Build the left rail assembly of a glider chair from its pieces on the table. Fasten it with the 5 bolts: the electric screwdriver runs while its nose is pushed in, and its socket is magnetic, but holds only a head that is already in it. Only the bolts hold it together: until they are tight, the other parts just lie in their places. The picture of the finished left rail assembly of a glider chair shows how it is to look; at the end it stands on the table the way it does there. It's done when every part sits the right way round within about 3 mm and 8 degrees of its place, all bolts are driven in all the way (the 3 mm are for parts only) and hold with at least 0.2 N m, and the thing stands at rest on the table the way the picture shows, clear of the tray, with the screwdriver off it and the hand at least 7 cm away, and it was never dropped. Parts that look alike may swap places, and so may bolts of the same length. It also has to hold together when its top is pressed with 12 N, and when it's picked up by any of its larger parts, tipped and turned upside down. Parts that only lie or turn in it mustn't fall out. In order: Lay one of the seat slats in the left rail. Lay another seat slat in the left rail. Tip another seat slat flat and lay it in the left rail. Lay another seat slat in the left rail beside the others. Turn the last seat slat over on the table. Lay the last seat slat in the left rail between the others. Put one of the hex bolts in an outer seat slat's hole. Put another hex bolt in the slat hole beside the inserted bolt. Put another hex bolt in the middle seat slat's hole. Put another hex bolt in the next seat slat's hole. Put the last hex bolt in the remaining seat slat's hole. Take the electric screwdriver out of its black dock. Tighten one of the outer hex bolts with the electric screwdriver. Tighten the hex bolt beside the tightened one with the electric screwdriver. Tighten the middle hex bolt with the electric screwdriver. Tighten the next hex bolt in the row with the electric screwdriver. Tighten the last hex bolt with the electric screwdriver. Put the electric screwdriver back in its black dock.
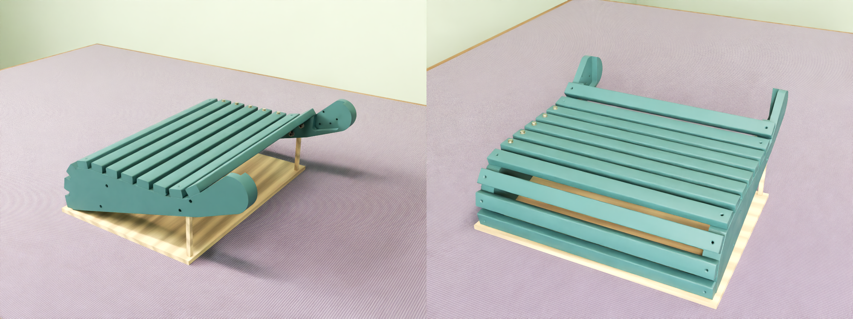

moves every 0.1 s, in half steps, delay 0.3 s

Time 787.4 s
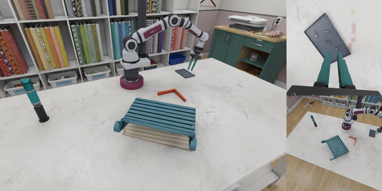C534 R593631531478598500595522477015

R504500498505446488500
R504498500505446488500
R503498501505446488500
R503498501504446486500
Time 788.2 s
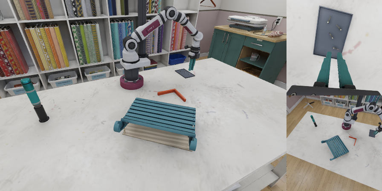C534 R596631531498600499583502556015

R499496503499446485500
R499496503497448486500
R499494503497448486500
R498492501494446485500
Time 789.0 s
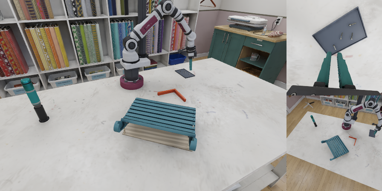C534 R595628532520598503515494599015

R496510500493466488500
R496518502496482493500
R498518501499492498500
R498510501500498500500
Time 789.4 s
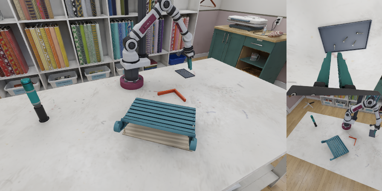C534 R594628533529595506479501598015

hold
hold
hold
hold
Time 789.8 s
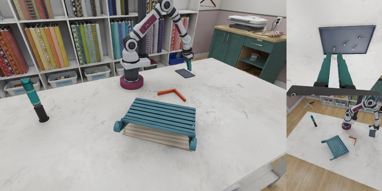C534 R594631533531595507473502596015

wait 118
R500502500
R503510501
R503520501
R505528502
R505534502
R505530502
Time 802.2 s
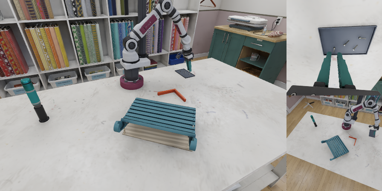C534 R594633533531595507474502596015

R503522501500498500500
R501514502
hold
hold
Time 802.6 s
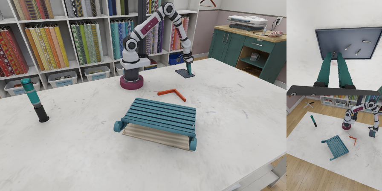C534 R595639534531595507473502596015

hold
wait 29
R500502500500500500485
hold
hold
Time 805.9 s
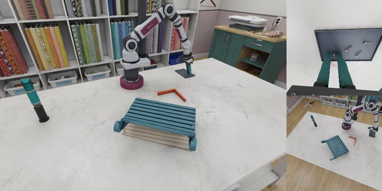C534 R595640534531595507473502596016

hold
hold
hold
hold
hold
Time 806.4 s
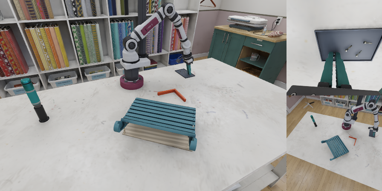C534 R595640534531595507473502596006

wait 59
R500498500
R500488500500502500500
R501476490501506502500
R503468464505518504500
R505468438507534510500
R503478421509544513500
R502488412512550514500
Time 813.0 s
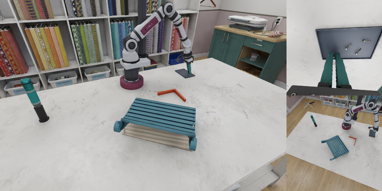C534 R595637533530595506474502597006

R499496410512552514500
R498498412512554514500
R495498416514554513500
R493498420516552512500
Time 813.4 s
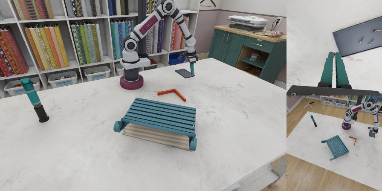C534 R596632517524597506504493600006

R491496421517552511500
R490496423517552511500
R488496427516552509500
R486498428518552508500
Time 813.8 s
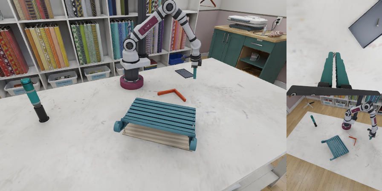C534 R595632499518598509543484589006

R487496430520552507500
R487494430520552507500
R485494431519550506500
R485494431521550505500
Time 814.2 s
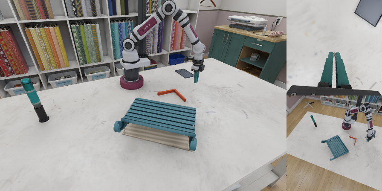C534 R593631483516597517574477563006

R487492430522550502500
R487490430522550502500
R484488429522550502500
R483486427522550499500
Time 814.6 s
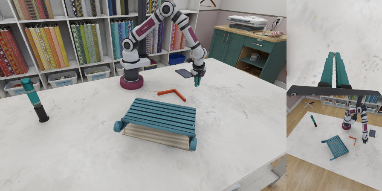C534 R590629468520595526593473526006

R483486427523550497500
R483486427522550495500
R481482424522550495500
R479480423522550495500
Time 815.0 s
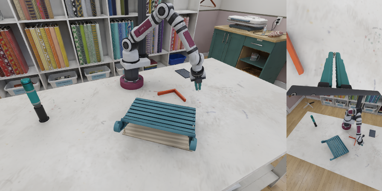C534 R587627452530589533595473486006

R477478419523548492500
R475476416521548489500
R470474411521550489500
R467472409522550486500
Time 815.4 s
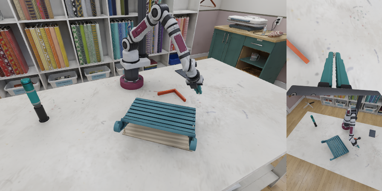C534 R582623436546582533581476447006

R463472406521548484500
R459474408519548485500
R456474410516546484500
R449472410516544482500
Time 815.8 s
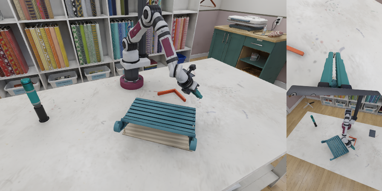C534 R576617417565571527554481418006

R442476411515542481500
R437480413515542481500
R434486415513542482500
R435494422511538483500
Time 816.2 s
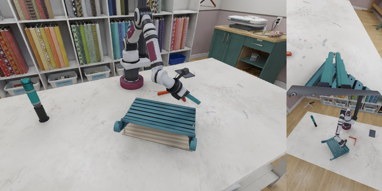C534 R566611397579560511522489403006

R441508434508532485500
R452520449505526488500
R474526473502516492500
R492526493
